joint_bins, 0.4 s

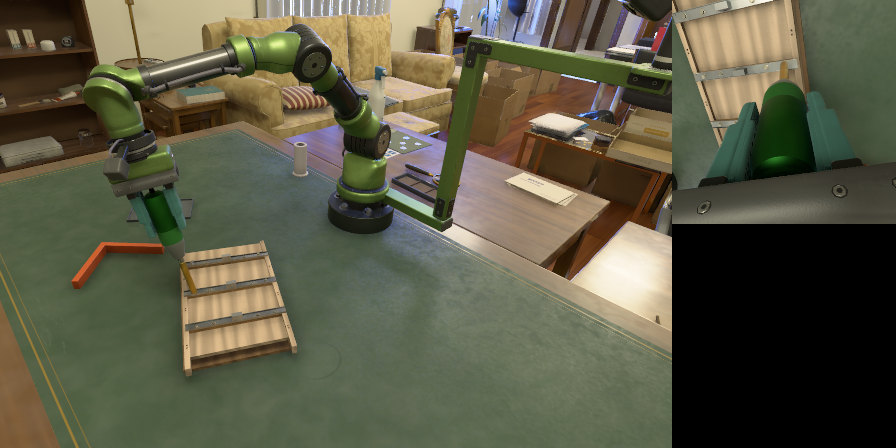R joints -13 43 -30 64 -5 107 66, 500 10 939, -12 19 -97, 89 -41 -19, 38. Camera 721 629 1331, -60 -60 -53, -73 69 5

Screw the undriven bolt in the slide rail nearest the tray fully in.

173 173 150 53 100 216 81 76
